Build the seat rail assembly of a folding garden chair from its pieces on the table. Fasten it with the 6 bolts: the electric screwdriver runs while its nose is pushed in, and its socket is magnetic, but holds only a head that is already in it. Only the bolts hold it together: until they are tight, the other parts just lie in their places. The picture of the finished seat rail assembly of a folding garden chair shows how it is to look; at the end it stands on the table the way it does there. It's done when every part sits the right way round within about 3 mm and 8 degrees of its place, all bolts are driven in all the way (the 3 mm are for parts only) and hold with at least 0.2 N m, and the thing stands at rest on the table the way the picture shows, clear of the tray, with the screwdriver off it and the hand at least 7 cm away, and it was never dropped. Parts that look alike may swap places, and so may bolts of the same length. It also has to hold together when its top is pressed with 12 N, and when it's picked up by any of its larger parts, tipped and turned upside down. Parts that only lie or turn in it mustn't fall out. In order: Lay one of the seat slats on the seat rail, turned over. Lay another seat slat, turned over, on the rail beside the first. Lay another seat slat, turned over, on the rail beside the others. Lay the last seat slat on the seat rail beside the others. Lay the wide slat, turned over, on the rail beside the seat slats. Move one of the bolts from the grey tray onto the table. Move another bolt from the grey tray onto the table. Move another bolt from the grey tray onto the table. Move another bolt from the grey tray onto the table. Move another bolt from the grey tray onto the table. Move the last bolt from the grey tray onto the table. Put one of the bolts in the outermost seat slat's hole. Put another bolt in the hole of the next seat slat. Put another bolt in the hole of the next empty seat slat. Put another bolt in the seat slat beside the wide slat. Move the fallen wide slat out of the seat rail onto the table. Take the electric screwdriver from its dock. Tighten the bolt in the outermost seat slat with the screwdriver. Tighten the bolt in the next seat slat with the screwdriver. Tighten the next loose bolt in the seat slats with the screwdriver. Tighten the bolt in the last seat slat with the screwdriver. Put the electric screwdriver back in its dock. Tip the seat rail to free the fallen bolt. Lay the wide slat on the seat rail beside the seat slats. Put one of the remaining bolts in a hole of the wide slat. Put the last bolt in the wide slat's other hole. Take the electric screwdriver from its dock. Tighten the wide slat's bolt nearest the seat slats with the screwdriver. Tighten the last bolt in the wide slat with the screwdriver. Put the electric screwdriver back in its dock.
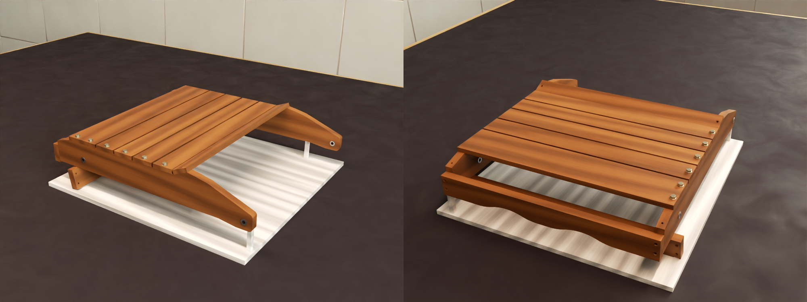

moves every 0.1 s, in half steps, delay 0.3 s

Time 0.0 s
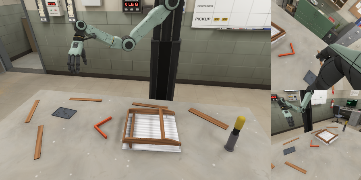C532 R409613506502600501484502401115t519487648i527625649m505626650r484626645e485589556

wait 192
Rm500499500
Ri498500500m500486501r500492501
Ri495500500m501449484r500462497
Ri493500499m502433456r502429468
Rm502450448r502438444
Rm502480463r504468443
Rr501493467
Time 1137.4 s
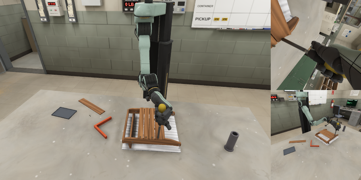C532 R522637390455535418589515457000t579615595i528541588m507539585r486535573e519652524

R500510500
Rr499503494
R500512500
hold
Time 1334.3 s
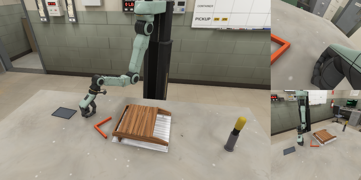C532 R419694475511599489422502437000t522547628i525563630m508553582r486549573e492663561

R500484500
hold
hold
hold
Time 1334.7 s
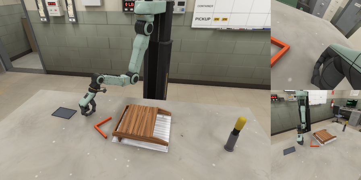C532 R419690475511599489422502437000t522547628i525563631m508553578r486550570e491663561

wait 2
R500500500500502500500
R502500501502508501500
R504500501503518500500
R506498502504534501500
R507498503507548501500
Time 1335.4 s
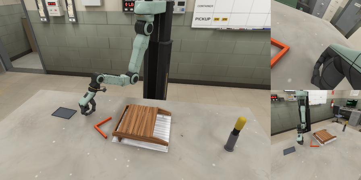C532 R419690475511599489422502438000t522547628i525563631m508553578r486551570e491663560

R512500504509558502500
R512500504509566502500
R512500504510568500500
R512500504512566502500
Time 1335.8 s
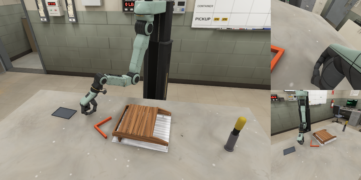C532 R420689476509599490411503454000t522547628i525563631m508553578r486551570e494663558

R510500503512560502500
R507500503510552500500
R505508504507540501500
R504516501504528501500
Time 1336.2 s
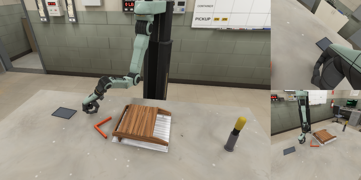C532 R423689477503600494400503509000t522547628i525562630m508553578r486551570e495660550

R502520501503514500500
R500518500
R500510500
hold
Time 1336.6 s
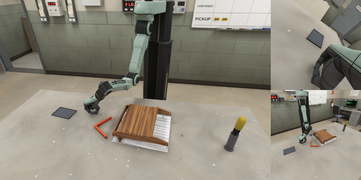C532 R424691477501600498408501540000t522547628i525562630m508553578r486551570e493656542

hold
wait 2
Rt500501499i500499499
Rt500499500i500501500
hold
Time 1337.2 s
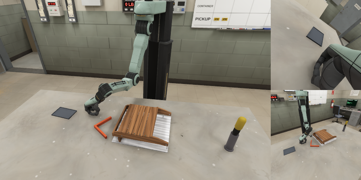C532 R424694477501600499409501541000t522547628i525562630m508553578r486551570e493656542

Rt500499500i500501500
Rt500497500i499504500m500500502r500499502
Rt500494500i499508500m500498504r500498506
Rt500493500i499508500m500497505r500499507
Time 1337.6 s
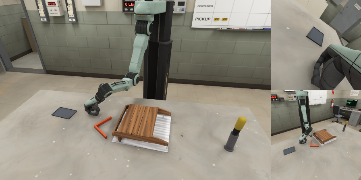C532 R424694477501600499409501541000t522547628i525563630m508553578r486551570e493656542

Rt500496500m500498505r500499506
Rm500502507r500500504
hold
Rm500501502r500500502
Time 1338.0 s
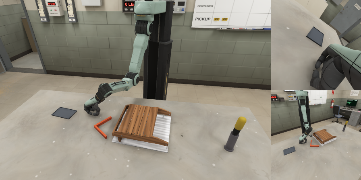C532 R424694477501600499409501541001t522540628i524571630m508550583r486549576e493656542

Rt501500501m500500501
hold
hold
hold
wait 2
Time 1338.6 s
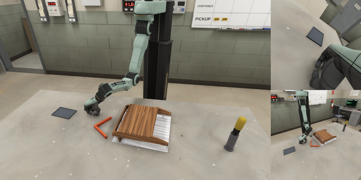C532 R424694477501600499409501541003t523540629i524572630m508552589r486548580e493656542

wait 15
R500492500500498500500
R500480500500494500500
R500480500500480503500
R500490500502460507500
R500496497504444508500
R500498497503434510500
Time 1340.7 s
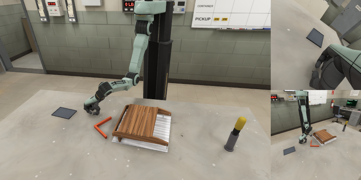C532 R424691477501600499407501537003t523540629i524572630m508552589r486548580e493656542

R497498500504430511500
R497500500504428511500
R498500499503428510500
R498498499501432511500
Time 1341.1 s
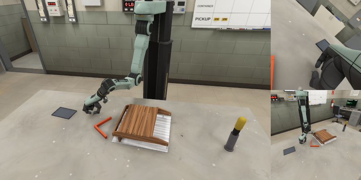C532 R424690477495600501400495493003t523540629i524572630m508552589r486548580e497661551

R497498500501436511500
R497498500501438508500
R497500500502438507500
R497500500501440508500
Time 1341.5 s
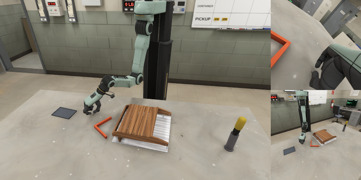C532 R423690477487599499419489443003t523540629i524572630m508552589r486548580e500665562

R497498500501442508500
R496498502502442507500
R496498499502442507500
R496500499502440507500
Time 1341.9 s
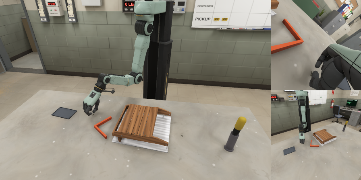C532 R422689477482598494455486412003t523540629i524572630m508552589r486548580e499666567

R496500499504436508500
R496498499504432508500
R494498501505434507500
R494498501505440507500
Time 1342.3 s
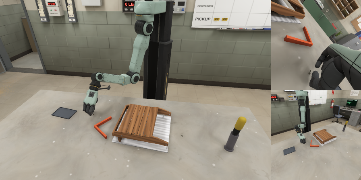C532 R420689476480597487500486401003t523540629i524572630m508552589r486548580e493665566

R497498500503450505500
R497498500502460504500
R497500500503472502500
R499500502503484500500
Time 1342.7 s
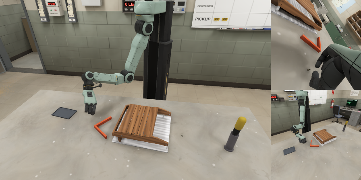C532 R419688475481596480547491412003t523540629i524572630m508552589r486548580e482660561

hold
R500498500500498500500
hold
hold
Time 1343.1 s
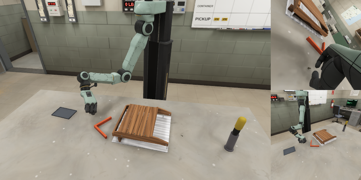C532 R419688475483596478562493422003t523540629i524572630m508552589r486548580e475656558

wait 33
R502502501500498500500
R506506505500490500500
R511512509500482500500
R512516510500478500500
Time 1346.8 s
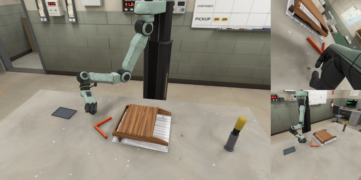C532 R419688475483596478563493422003t523540629i524572630m508552589r486548580e475656558

R511518509500480500500
R506520505500488500500
R502516501
hold
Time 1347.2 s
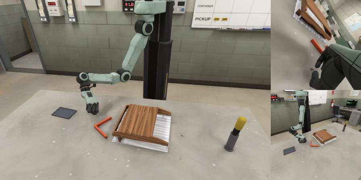C532 R421691477486596476572493430003t523540629i524572630m508552589r486548580e474656557

hold
hold
hold
Rt499501500i500498500
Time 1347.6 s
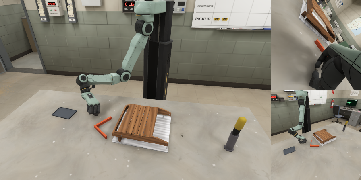C532 R422693477487596475575493434003t523540628i524572630m508552589r486548580e474655557

Rt500504500i501495500
hold
Rt500504500i500495500
Rt500503500i500495500
Rt500503500
Rt500503500i501496500
Rt500499500i500499500
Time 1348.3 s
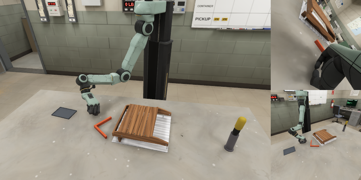C532 R422693477487596475575493434000t522544628i525568630m508552589r486548580e474655557

Rt500501499i500498499m500500498r500500498
Rm500500496r500500496
Rt500503499i500498499
R500498500m500500496r500500496
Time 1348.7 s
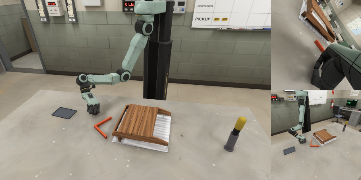C532 R422693477487596475575493434000t522545629i525565631m508552589r486548580e474655557

R500496500t501503499m500500497
R500492500m500500497r500501497
R500490500
R500488500
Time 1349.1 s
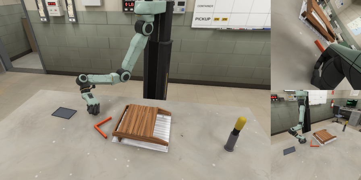C532 R422693477487596475575493434000t522545629i525565630m508552585r487549575e474655557

R500490500
R500492500m500501499
hold
R500498500
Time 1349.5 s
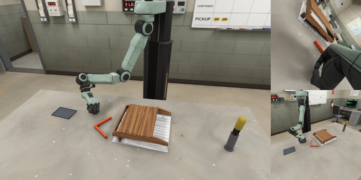C532 R422691477487596475575493434000t522546629i525564630m508552582r486550573e474655557

hold
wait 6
Ri500498500
hold
R501496498
